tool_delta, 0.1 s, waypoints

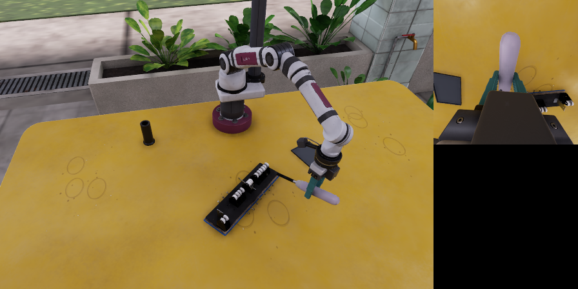R 277 767 610, -8 100 2, -76 -5 -65, 30. Camera 860, -2 68 73, 100 2 0

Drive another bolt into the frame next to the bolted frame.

R509487523507507480470
